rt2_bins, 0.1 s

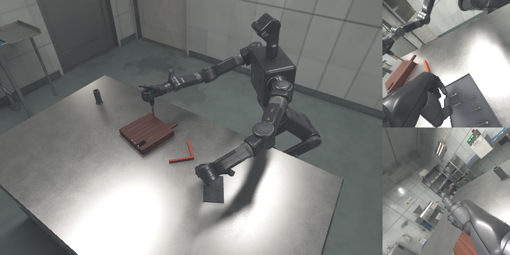R 749 115 227, 34 94 -2, 94 -34 2, 0, tips 66 95 80, 22 48 73, 5 46 73, -12 44 72, -29 49 74. L 478 532 22, 0 0 -100, 5 100 0, 0, tips 18 -35 107, 18 -58 108, 7 -43 74, -10 -40 66, -21 -39 59. Base. Camera 641 1258 1059, -9 -73 -68, -99 11 1

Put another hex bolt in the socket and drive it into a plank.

0 128 128 128 128 128 128 255 128 128 128 128 128 128 128 128 128 128 128 128 128 128 128 128 128 128 128 128 128 253 128 128 128 128 128 128 128 128 128 128 128 128 128 128 128 128 128 128
